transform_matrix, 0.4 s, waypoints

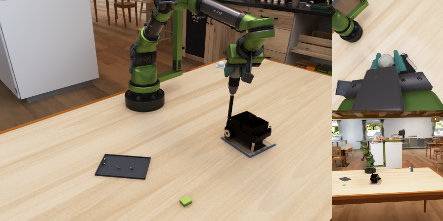R 394 58 242, -54 39 -74, 60 80 -1, 35. Camera 875 -647 553, -66 58 -48, 66 75 0
matrix: -0.591 0.596 -0.544 0.394 0.447 0.803 0.394 0.058 0.671 -0.011 -0.741 0.242; gripper: 0.035

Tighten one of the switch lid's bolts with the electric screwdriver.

matrix: -0.593 0.596 -0.541 0.394 0.444 0.803 0.398 0.058 0.672 -0.004 -0.741 0.247; gripper: 0.000
